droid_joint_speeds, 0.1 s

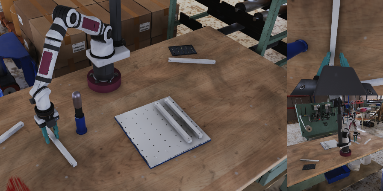R joints 57 47 94 -12 46 -75, 237 -370 30, 0 0 -100, 10 -100 0, 30. Camera 1101 -553 968, -61 45 -65, 57 82 3

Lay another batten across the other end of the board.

[-0.03, -0.02, 0.10, 0.02, -0.09, 0.06, 0.62]
